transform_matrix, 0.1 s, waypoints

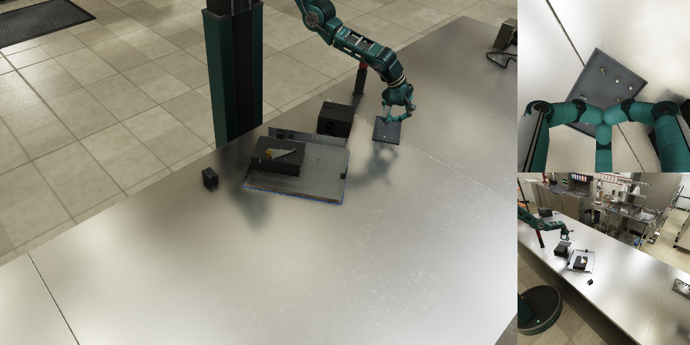R 596 126 57, 0 0 -100, -84 -55 0, 1, tips 0 -9 135, 8 4 134, -7 4 134. Base. Camera 1154 -1002 932, -54 48 -69, 67 74 0
matrix: 0.547 -0.837 -0.002 0.596 -0.837 -0.547 0.002 0.126 -0.003 0.001 -1.000 0.057; gripper: 0.001; thumb: 0.000 -0.009 0.135; index: 0.008 0.004 0.134; middle: -0.007 0.004 0.134
base: 0.000 0.000 0.000

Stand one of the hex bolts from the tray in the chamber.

matrix: 0.551 -0.834 -0.001 0.595 -0.834 -0.551 0.002 0.126 -0.002 0.000 -1.000 0.101; gripper: 0.000; thumb: 0.000 -0.002 0.130; index: -0.002 -0.002 0.125; middle: 0.002 -0.001 0.126
base: 0.000 0.000 0.001
